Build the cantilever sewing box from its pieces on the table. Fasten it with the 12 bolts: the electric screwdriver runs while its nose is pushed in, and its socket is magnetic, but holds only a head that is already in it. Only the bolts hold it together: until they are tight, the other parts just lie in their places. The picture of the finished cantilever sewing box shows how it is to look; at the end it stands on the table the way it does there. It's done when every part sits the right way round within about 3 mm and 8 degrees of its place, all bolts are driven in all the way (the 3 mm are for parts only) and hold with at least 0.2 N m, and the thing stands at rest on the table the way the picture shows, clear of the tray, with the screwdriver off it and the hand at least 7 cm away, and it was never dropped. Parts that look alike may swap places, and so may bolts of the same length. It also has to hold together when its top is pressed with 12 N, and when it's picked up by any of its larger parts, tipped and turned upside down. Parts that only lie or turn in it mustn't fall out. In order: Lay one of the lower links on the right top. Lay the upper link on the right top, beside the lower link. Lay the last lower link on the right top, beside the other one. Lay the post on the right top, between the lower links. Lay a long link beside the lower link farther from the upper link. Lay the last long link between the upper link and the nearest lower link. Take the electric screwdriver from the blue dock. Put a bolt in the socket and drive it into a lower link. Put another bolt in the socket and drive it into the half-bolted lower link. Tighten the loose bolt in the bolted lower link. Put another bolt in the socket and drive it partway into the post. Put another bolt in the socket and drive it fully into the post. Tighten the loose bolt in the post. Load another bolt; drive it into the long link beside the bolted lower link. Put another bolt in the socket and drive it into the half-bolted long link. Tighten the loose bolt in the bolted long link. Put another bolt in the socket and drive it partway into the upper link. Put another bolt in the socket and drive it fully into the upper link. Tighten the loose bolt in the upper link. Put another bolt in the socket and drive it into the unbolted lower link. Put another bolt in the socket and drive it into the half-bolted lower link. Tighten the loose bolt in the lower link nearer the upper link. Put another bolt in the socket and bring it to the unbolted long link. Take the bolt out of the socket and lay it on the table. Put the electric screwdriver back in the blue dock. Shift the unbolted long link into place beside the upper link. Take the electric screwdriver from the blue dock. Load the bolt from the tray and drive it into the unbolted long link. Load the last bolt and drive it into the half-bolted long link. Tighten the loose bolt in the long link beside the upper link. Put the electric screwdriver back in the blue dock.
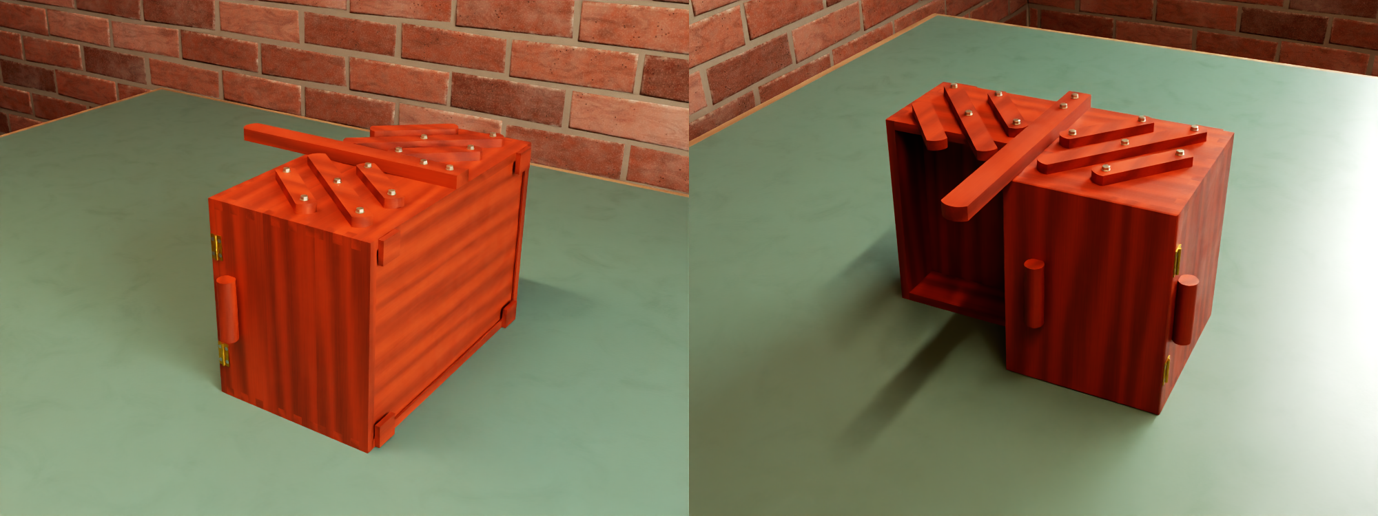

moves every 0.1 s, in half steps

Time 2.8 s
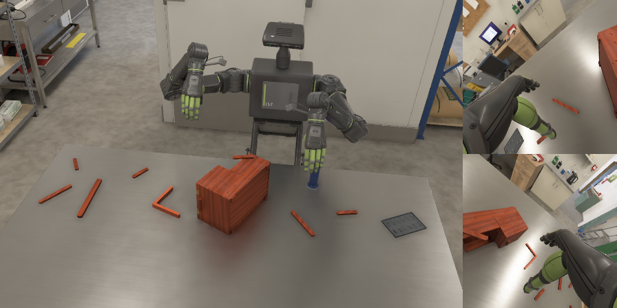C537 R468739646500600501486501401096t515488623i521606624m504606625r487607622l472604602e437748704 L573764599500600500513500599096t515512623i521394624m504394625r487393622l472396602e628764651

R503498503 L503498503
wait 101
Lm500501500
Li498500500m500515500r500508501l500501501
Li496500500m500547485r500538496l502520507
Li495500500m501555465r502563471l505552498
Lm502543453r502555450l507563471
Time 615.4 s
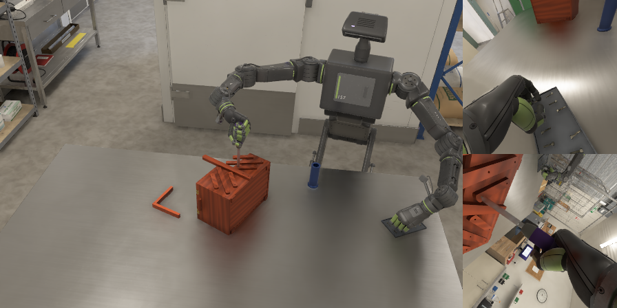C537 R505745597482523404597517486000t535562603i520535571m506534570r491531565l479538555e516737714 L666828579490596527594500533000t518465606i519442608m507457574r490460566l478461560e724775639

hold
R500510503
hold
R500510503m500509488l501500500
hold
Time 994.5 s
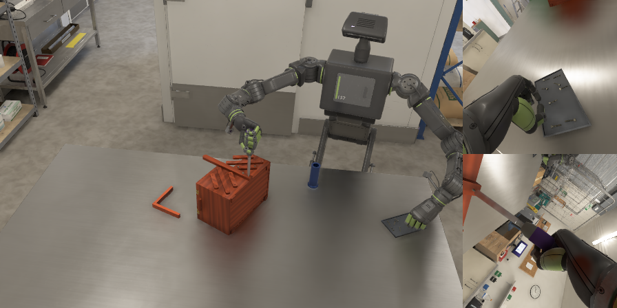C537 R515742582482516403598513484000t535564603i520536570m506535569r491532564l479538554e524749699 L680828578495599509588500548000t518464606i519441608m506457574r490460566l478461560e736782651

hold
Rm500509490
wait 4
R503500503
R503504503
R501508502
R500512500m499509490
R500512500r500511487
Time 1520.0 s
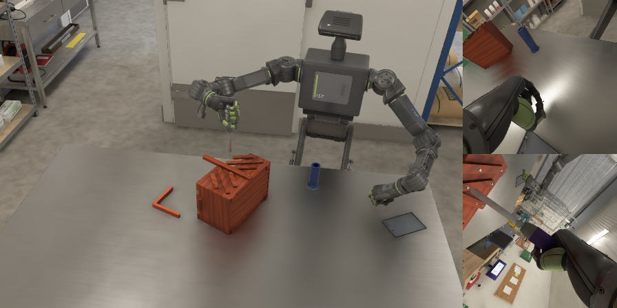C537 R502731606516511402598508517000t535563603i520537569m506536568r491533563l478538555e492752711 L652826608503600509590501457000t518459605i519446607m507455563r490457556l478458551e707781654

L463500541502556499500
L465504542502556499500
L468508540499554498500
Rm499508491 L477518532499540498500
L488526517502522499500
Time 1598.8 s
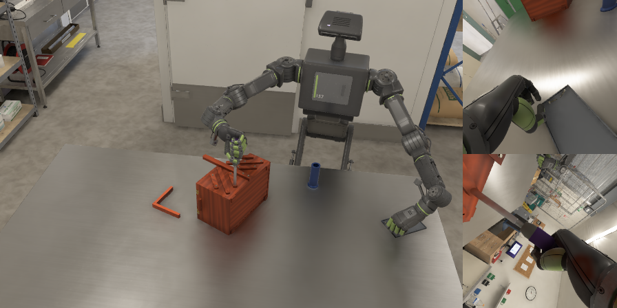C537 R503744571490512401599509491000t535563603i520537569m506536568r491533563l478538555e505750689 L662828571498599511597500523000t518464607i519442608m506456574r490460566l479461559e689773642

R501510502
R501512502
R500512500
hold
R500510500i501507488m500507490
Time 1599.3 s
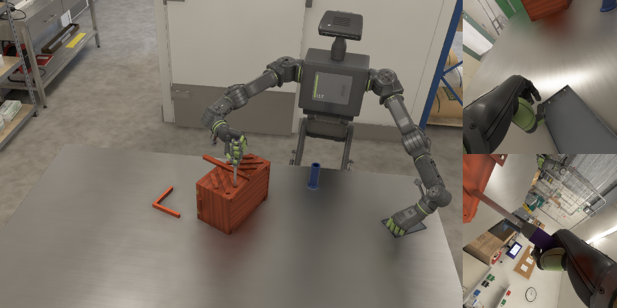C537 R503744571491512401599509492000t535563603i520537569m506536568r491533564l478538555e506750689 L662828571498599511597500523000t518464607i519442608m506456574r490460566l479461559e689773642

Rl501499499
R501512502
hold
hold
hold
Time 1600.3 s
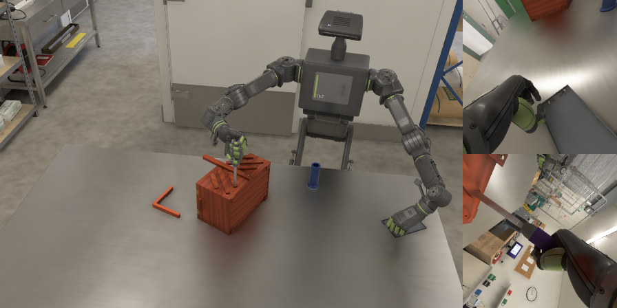C537 R503745571490513401599509491000t535563603i520537569m505536568r491533564l478538554e506750689 L662828571498599511597500523000t518464607i519442608m506456574r490460566l479461559e689773642

Rm500508491
hold
hold
Rr500510489
Ri502507488
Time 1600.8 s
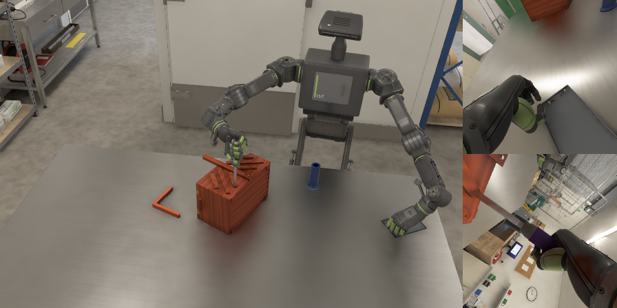C537 R503745571490513401599509491000t535563603i520537569m505536568r491533564l478538554e506750689 L662828571497599511597500523000t518464607i519442608m506456574r490460566l479461559e689773642

R500510503
R500508503
R500506503
R500504503
R500500503l500499500
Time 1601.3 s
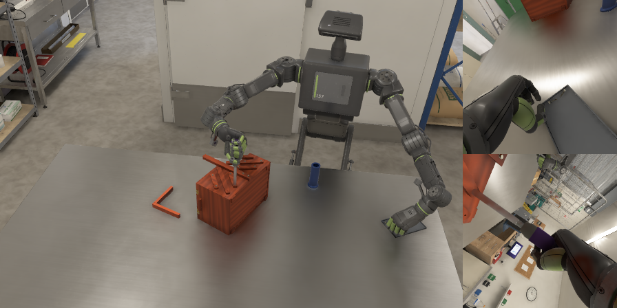C537 R503744571490513401599509491000t535563603i520537569m505536568r491533564l478538554e506750689 L662828571498599511597500523000t518464607i519442608m506456574r490460566l479461559e689773642

R501496504497500500500
R501492504
R501482504
R501468504
R501450504l500501500
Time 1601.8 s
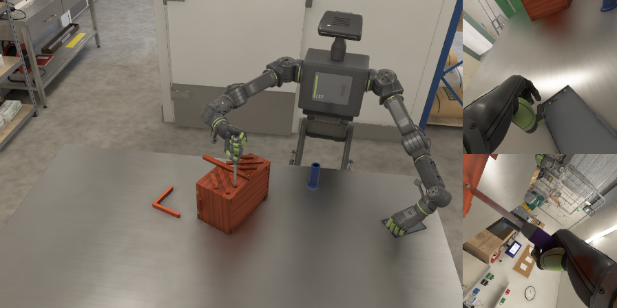C537 R503740571490511401599509491000t535563603i520537569m505536568r491533564l478537554e506749689 L662828571498599511597500523000t518464607i519442608m506456574r490460566l479461559e689773642

R502450506
R504456505
R503470503
R503484503i501507489r499510488
hold
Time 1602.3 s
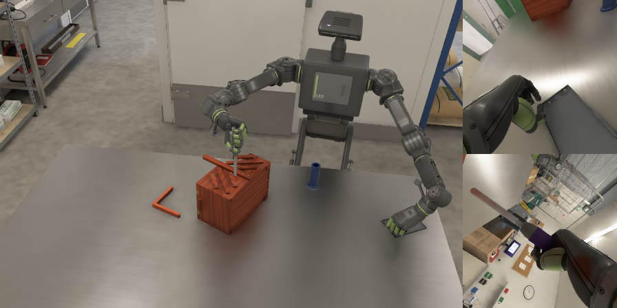C537 R503732571490511401599509491000t535563603i520537569m505536568r491533564l478538554e506743688 L662828571498599511597500523000t518464607i519442608m506456574r490460566l479461559e689773642

hold
hold
hold
hold
hold
hold
Rl500499500
hold
Rr499510489
hold
Rl500501500
hold
Ri501508489
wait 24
Rr499511489
hold
Ri501507488
hold
hold
hold
hold
hold
hold
hold
hold
hold
hold
hold
Rm501507490
hold
hold
hold
hold
Rr500511489
hold
Rm500508491
hold
hold
hold
Ri501507489
hold
Rm499508491r499510489
hold
hold
hold
hold
hold
hold
hold
Rm500508490
hold
hold
hold
Rm501508491
hold
Rr499510489
hold
hold
hold
hold
hold
Rm500508490
hold
hold
hold
hold
hold
hold
Rm499508491
hold
hold
hold
hold
Ri502508489
Rm500508490 L501498507500500503500
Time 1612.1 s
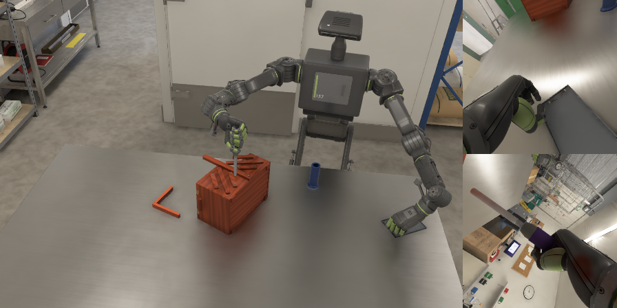C537 R503732571490511401599509491000t535563603i520537569m505536568r491533563l478538554e506743688 L662828571498599511597500523000t518464607i519442608m506456574r490460566l479461559e689773642

L500502510502500506500
L500506516503500510500
L497508521504500515500
Rm501508490 L499512524506500516500
L499512524506500516500
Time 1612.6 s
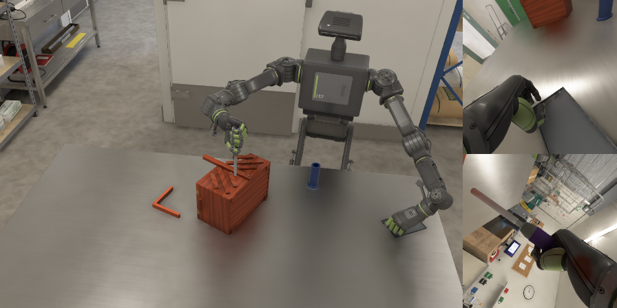C537 R503732571490511401599509491000t535563603i520537569m505536568r491533563l478538554e506743688 L661830574489598514597508523000t518464607i519442608m506456574r490460566l479461559e690776644

L500512518503500510500
L500510510501500504500
L499508506
Ri501507489 L501502504
L505500503
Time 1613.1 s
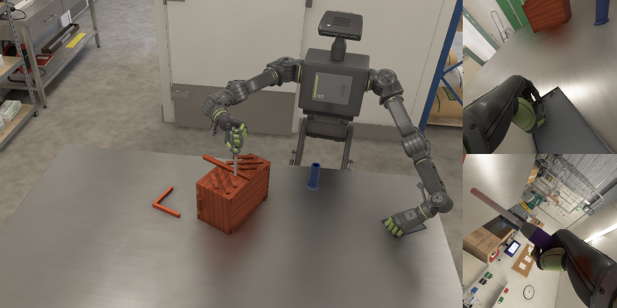C537 R503732571490511401599509491000t535563603i520537569m506536568r491533563l478538554e506743688 L661834577483597516596513524000t518464607i519442608m506456574r490460566l479461559e690777644

Rm500508491 L508502504
L507502505
L507502505500500500500t499501500
L511502507i499500500
L512500505
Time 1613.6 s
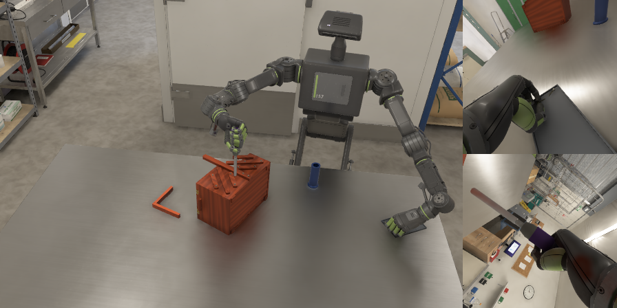C537 R503732571490511401599509491000t535563603i520537569m506536568r491533564l478538554e506743688 L663834577482597516596514524000t518463605i518442608m506456574r490460566l479461559e690776644

L514498507t499503501
Rm499508490 L512498505
L511500507
L511500507t500503502
L512500508
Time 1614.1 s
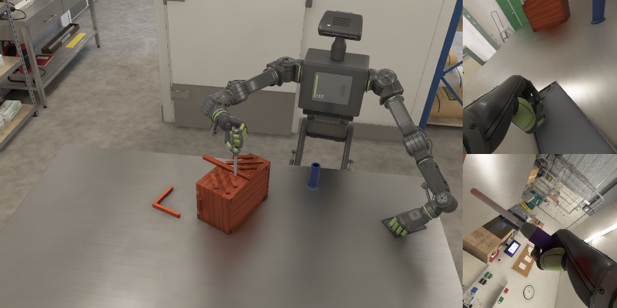C537 R503732571490511401599509491000t535563603i520537569m505536568r491533563l478538554e506743688 L666834577483597516596513524000t517463605i518441608m506456574r490460566l479461559e692776644

L512500508t500504503
L511496507
L505488506
Rm500508491 L503484503502492499500
Ri501508489 L503482503500478497500t500499500
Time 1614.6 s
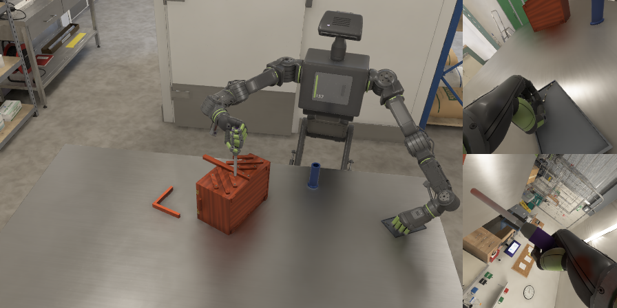C537 R503732571490511401599509491000t535563603i520537569m505536568r491533563l478538554e506743688 L668832578483597516596513526003t517467608i518441608m506456574r490460566l479461559e694778646

R501496504 L503484503501468494500t500498499
L503486503499466493500
Rm501508490 L503490503499466493500
L504492502499464493500
L504492502501464494500
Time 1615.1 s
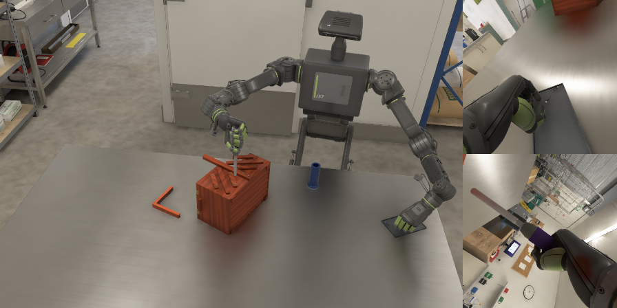C537 R503732571490511401599509491000t535563603i520537569m506536568r491533564l478538554e506743688 L669830578485598511584507554001t517465607i518441608m506456574r490460566l479461559e705787657

L504492502501464494500
L503494500499464493500
L503494500499466493500
L501492502501468494500e517500514
L501492502501470494500
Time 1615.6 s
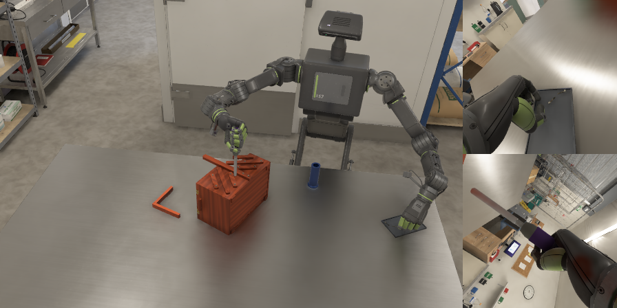C537 R503732571490511401599509491000t535563603i520537569m506536568r491533564l478538554e506743688 L670829577488599507565502576001t517465607i518441608m506456574r490460566l479461559e711789663

L503494500501476494500
Rm500508490 L501496502500484497500
L501496502499490498500
hold
hold
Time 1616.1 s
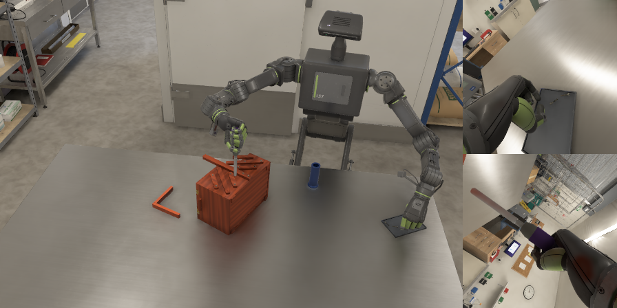C537 R503732571490511401599509491000t535563603i520537569m506536568r491533563l478538554e506743688 L670828577490599505551500586001t517465607i518441608m506456574r490460566l479461559e712790665

hold
hold
Rm499508491
Ri501507488
hold
hold
hold
hold
Rm500508490
hold
Rl501499500
Rm501508490
hold
hold
hold
hold
hold
Rl499501500
Rm500508491
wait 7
Ri501507489
hold
hold
hold
hold
Rm499508491
hold
hold
Rr500510489
hold
hold
Rm500508490 L500498503
L498500504
L497500505500498500500
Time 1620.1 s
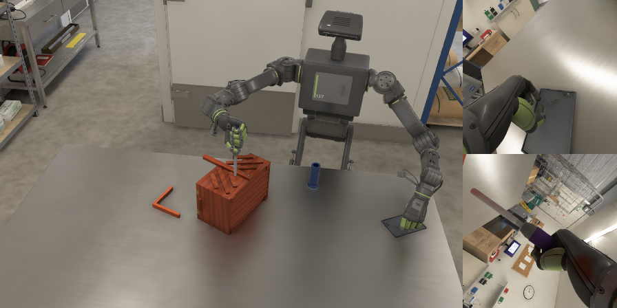C537 R503732571490511401599509491000t535563603i520537569m505536568r491533563l478538554e506743688 L670828577490599505551500586001t517465607i518441608m506456574r490460566l479461559e712790665

Rm501508490 L497500505500496500500
L494502505498494501500
L492502506498494501500
L491502508497494500500
L492502506497492500500
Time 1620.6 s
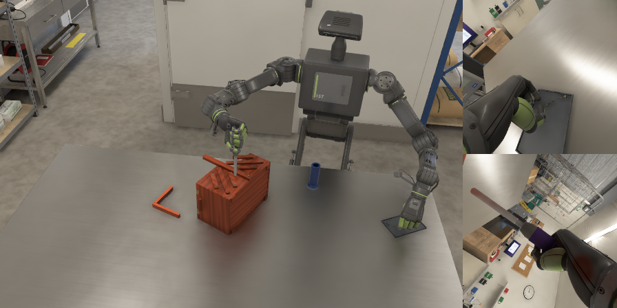C537 R503732571490511401599509491000t535563603i520537569m506536568r491533564l478538554e506743688 L668829578490599504546502589001t517465607i518441608m506456574r490460566l479461559e712791667

L494504508498492501500
Rr499510489 L494502508498494501500
L491504508498494501500
Rm500508491 L492504506498494501500
L492502506498492501500
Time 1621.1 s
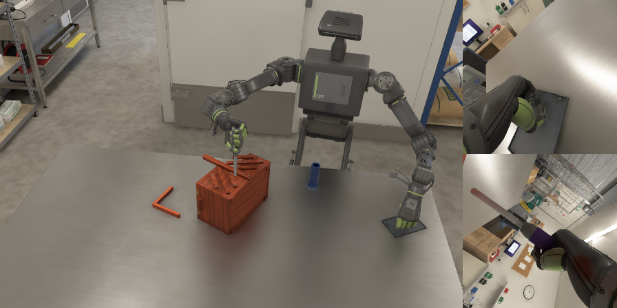C537 R503732571490511401599509491000t535563603i520537569m506536568r491533563l478538554e506743688 L666831579489599501540503592001t517465607i518441608m506456574r490460566l479461559e712793669

Ri502507489 L494502508497492500500
L494504508499494498500
L497506505500496500500
L497506503
L500508503
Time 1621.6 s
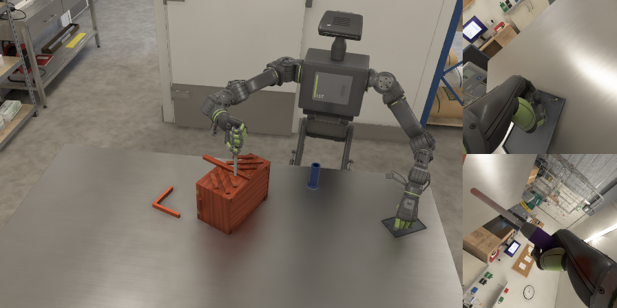C537 R503732571490511401599509491000t535563603i520537569m506536568r491533564l478538554e506743688 L664833580489599500536504593001t517465607i518441608m506456574r490460566l479461559e712795671

Rm499508490 L500506503
L500504503
L500502503
Ri501508489 L500504503
L501498502
hold
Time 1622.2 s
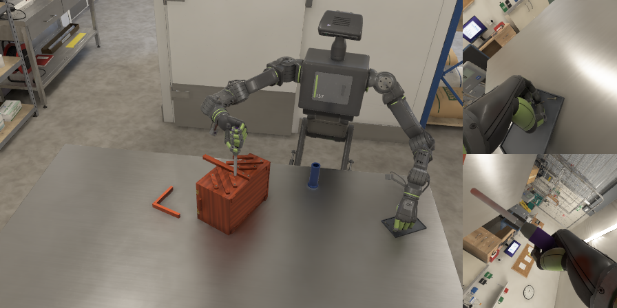C537 R503732571490511401599509491000t535563603i520537569m505536568r491533563l478538554e507743688 L664834581489599500536504593000t517464606i518441608m506456574r490460566l479461559e712795671

hold
Rm500508491
hold
L500498503
hold
Rm501508490 Lt501500500
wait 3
Rr499510489 L500498500498498501500
L500500500
L498502501t500498499i501503499
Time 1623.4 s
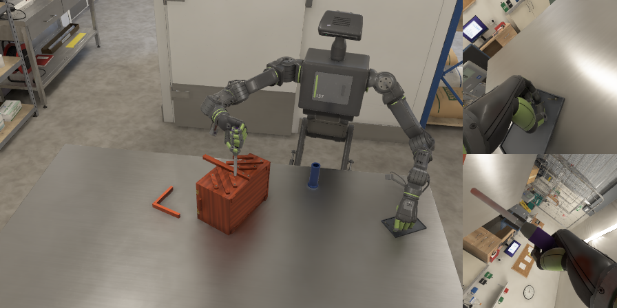C537 R503732571490511401599509491000t535563603i520537569m506536568r491533564l478538554e506743688 L664834580488599500535505593000t518464606i518441608m506456574r490460566l479461559e711796671

Lt500496498i501505498m500500497r500500497l500500498
Lt500495497i501506497l501500497
Rm500508491 L501500502499500498500t500495498m500500497r500500497
Li500503499m500500497r500500497l501499498
Lt500499500i500501500m500500497l500500498
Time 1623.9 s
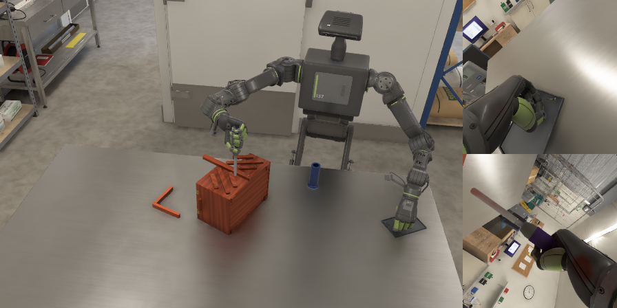C537 R503732571490511401599509491000t535563603i520537569m506536568r491533564l478538554e507743687 L664835580489599499535505593000t518460604i519446606m506456570r490460562l479460556e711796671

Ri501507489 Lm500500497r500500497l500500498
Rm499508490 Lt500498499i500503499m500500497r500500497l500500498
Lt500497499m500500497l500499498
Lt500496499m500500497r500499497l500499498
Li501504499m500500497l500499498
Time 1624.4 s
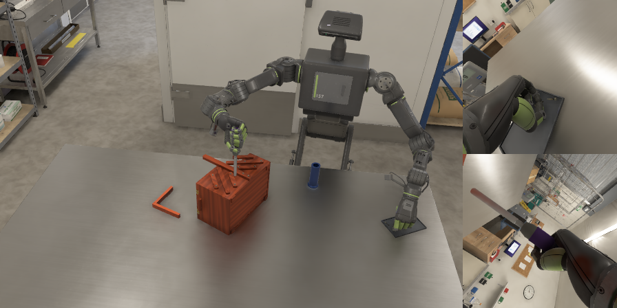C537 R503732571490511401599509491000t535563603i520537569m505536568r491533563l478538554e506743688 L664835580489599499535505593000t518460605i519447606m507456565r490460558l479459553e711796671

Li501504498m500499498
Lm500499498r500499499l500499499
Rm500508490 Lt501495498l500499499
Lr500498499
hold
hold
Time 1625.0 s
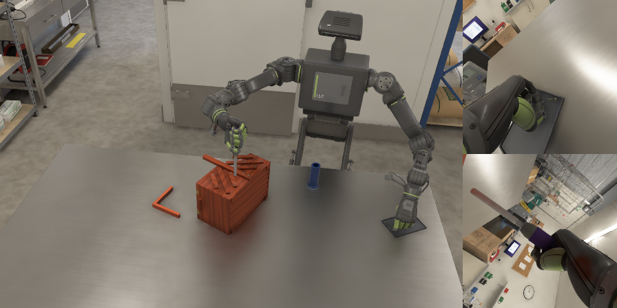C537 R503732571490511401599509491000t535563603i520537569m506536568r491533563l478538554e507743687 L664834580489599499535505593000t518459605i519447607m507455563r490457556l478458551e711796671

Rm501508491 Lt500496498
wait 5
Li501505498
hold
hold
L500496503
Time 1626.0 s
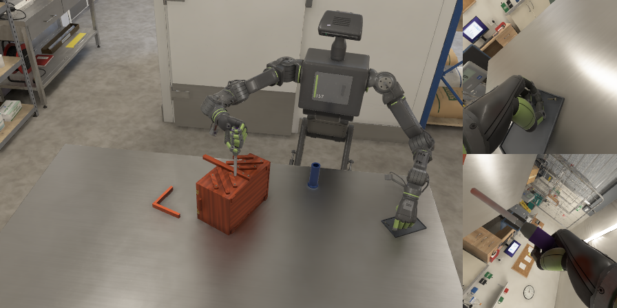C537 R503732571490511401599509491000t535563603i520537569m506536568r491533564l478538554e507743687 L664834580489599499535505593000t518460605i520447607m507455563r490457556l478458551e711796671

Rm500508490 L500492503
L501484502
L500472503500502500500
L495458509500512500500t501495497
L491452518500526500500
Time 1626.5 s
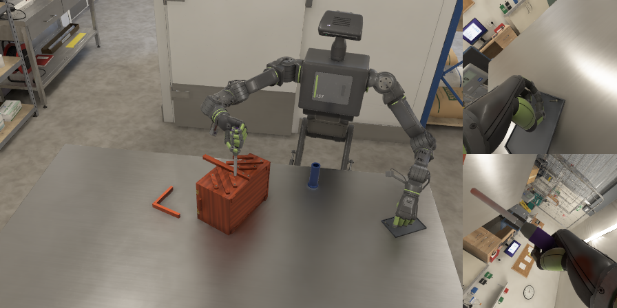C537 R503732571490511401599509491000t535563603i520537569m506536568r491533563l478538554e506743688 L664831581489599500537504593000t518460605i520447607m507455563r490457556l478458551e713794670

L486466524499540498500
Ri501507488m499508490 L481484531497550497500
L483496532499554496500
L481498534499554496500
L481500534497554497500
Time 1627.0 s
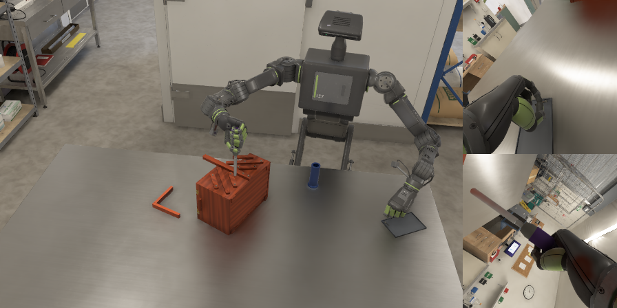C537 R503732571490511401599509491000t535563603i520537569m505536568r491533563l478538554e506743688 L659825589493600503575504566000t518460605i520447607m507455563r490457556l478458551e715790668

L481500534499554498500
L481500534500554497500
Rm500508490 L481498534500554497500
L481500534499554498500
L480500535500554497500
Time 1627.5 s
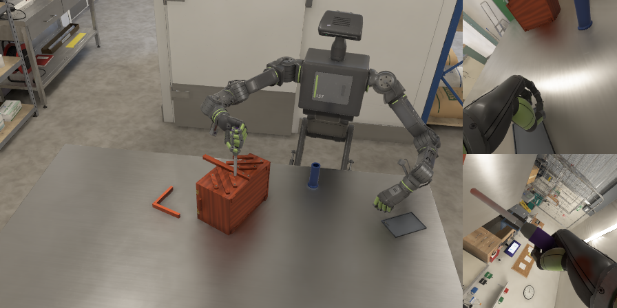C537 R503732571490511401599509491000t535563603i520537569m505536568r491533563l478538554e506743688 L654826598497600504598502521000t518460605i520447607m507455563r490457556l478458551e713788664

Rm501508491 L480500535500554497500
L480498532502554499500
L480498532503554497500
L481498534503554497500
L481500534503554497500
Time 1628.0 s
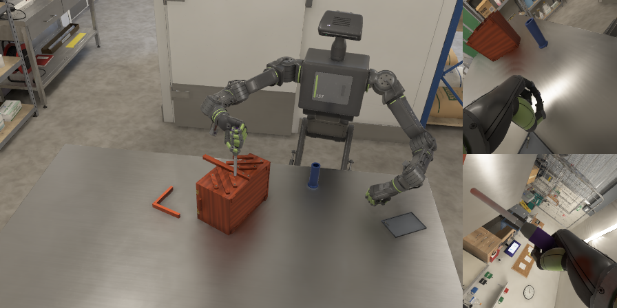C537 R503732571490511401599509491000t535563603i520537569m506536568r491533563l478538554e506743688 L650826606501600505597500475000t518460605i520447607m507455563r490457556l478458551e706787658

L481500534503554497500
L480498535503554497500
L481500534503554497500t502495498e470486473
L481506534504554499500e476476471
L483512530504546499500e478474474
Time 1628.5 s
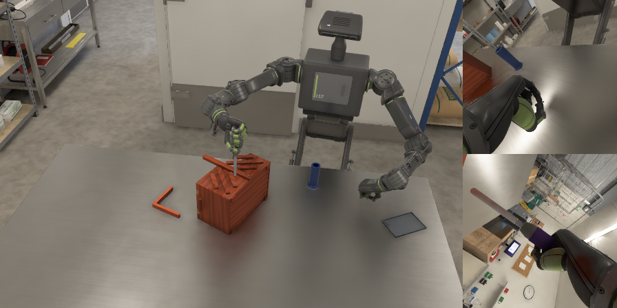C537 R503732571490511401599509491000t535563603i520537569m506536568r491533563l478538554e506743688 L644827615507600506568500427000t518460606i520447607m507455563r490457556l478458551e698784651

Rm500508490 L489520522503530497500t501495497e485482482
Ri501508489 L496526511502514499500e492490491
L501526504
L503518503t500497498i500503498
L500510503t500499500i500501500
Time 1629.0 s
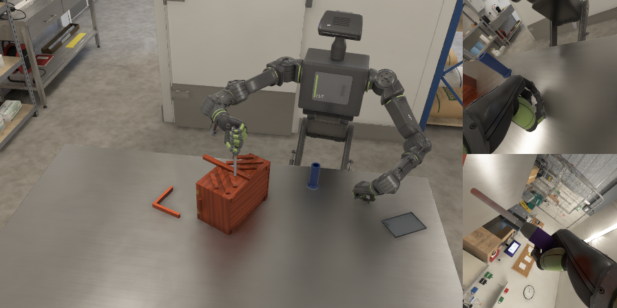C537 R503732571490511401599509491000t535563603i520537569m506536568r491533563l478538554e506743688 L643833618509599507557501418000t519460606i520447607m507455563r490457556l478458551e696782649

L501502502t500502500i500498500
L501500502t500504500i500496500
Lt500504500i500496500
Rm499508491 Li499496500m500501504r500500503l500502503
Lt499502500m500501506r500501504l500501503
